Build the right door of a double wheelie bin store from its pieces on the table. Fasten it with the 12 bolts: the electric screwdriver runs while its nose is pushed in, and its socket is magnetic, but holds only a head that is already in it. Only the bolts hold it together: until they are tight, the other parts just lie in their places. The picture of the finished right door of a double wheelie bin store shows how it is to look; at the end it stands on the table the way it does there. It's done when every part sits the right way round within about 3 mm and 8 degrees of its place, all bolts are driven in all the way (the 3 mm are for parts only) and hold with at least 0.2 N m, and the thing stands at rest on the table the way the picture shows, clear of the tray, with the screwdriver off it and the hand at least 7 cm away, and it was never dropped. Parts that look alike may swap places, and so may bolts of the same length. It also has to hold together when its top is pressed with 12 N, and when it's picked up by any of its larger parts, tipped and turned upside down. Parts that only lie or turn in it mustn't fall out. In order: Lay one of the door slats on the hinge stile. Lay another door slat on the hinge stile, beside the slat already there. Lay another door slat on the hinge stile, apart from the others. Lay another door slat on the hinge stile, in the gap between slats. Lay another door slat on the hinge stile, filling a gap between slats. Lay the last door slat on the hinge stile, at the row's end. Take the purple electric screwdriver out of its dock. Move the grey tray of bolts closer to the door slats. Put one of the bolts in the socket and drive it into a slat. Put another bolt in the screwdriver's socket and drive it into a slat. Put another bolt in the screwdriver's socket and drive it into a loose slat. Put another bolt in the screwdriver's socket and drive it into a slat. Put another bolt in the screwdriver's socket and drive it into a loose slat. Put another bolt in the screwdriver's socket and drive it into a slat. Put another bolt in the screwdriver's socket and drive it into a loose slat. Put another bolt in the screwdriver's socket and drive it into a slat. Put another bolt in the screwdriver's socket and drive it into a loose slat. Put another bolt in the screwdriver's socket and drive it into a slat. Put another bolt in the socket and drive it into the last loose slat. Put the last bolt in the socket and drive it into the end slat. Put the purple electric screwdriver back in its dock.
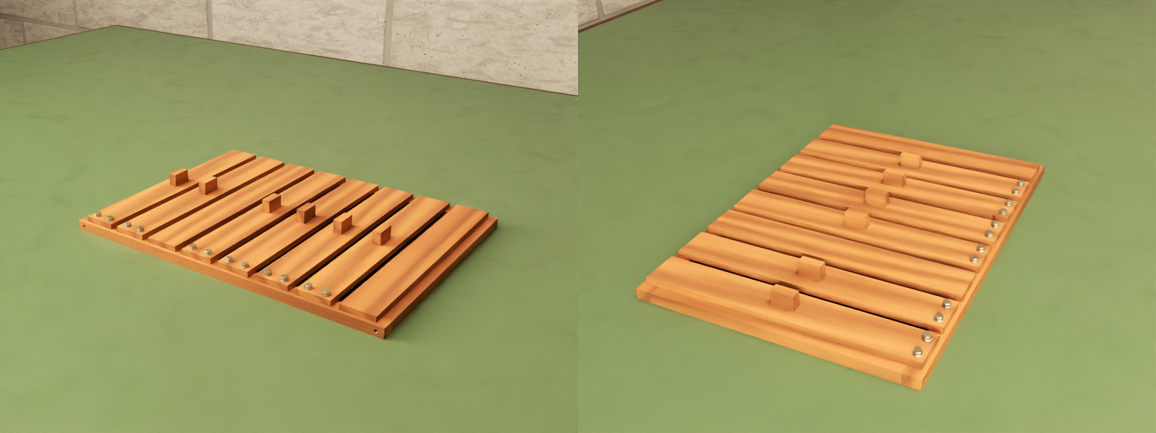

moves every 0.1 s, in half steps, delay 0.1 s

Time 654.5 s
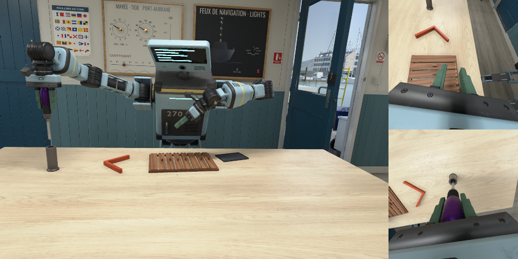C514 R354547495500600500400500491034e370517567 L480569540426567506509500600030e591524569

R500550504
R500560504
R500566500
R501564497
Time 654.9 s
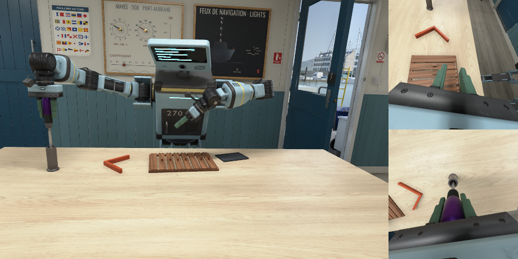C514 R354557496500600500400500491034e365521570 L480569540426567506509500600030e591523569

R501564497
R500560500
R500542500
R500526500
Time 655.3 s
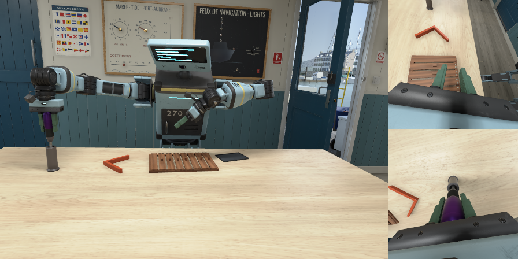C514 R354571495500600500400500491034e362527571 L480569540426567506509500600030e591523569

R500518500e497502504
R501516502
R499514503
R499512503
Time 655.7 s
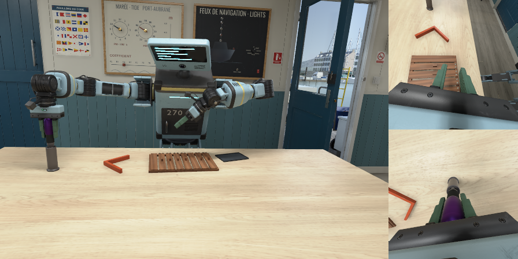C514 R354576495500600500400500491034e361529572 L480569540426567506509500600030e591523569

hold
R501500502
hold
hold
R501502502502500499524
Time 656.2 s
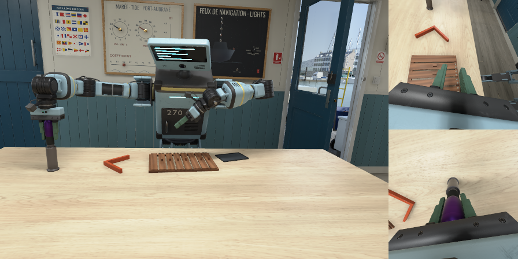C514 R354577495500600499400500491034e361530572 L480569540426567507509500600030e591523569

hold
R500500500500500500500
hold
R500498500
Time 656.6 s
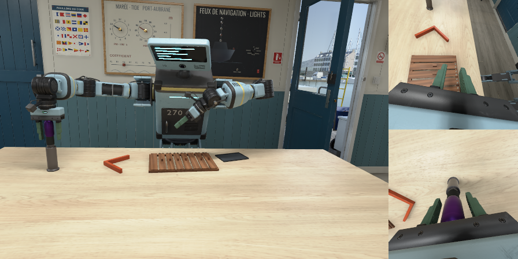C514 R354578496500600500400500491058e361530572 L480569540426567506509500600030e591523569

R501486502
R501470502
R501452502
R501440502
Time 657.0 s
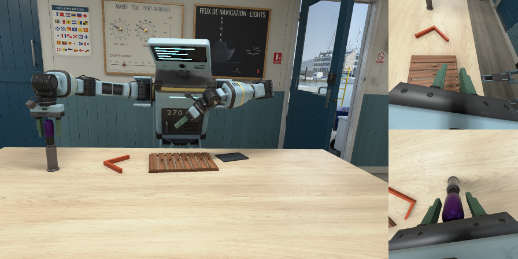C514 R354573496500600500400500491058e361529572 L480569540426567506509500600030e591523569

R501434502
R499434503
R498432501
R500436500
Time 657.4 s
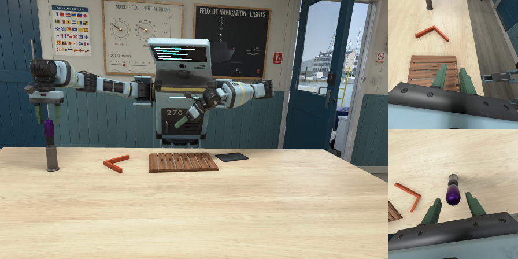C514 R354559496500600500400500491058e363523571 L480569540426567506509500600030e591523569

R500446500
R499460498
R499478498
hold
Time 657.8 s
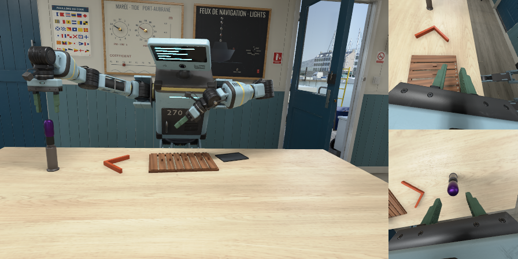C514 R354549496500600500400500491058e367518569 L480569540426567506509500600030e591523569

hold
hold
hold
hold
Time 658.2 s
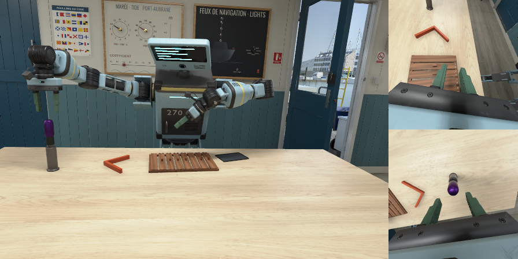C514 R354548496500600500400500491058e368518568 L480569540426567506509500600030e591523569

hold
hold
hold
hold
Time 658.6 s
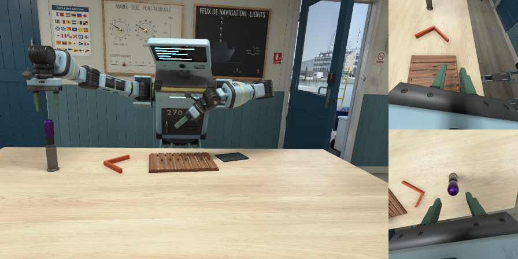C514 R354549496500600500400500491058e368518568 L480569540426567506509500600030e591523569

done
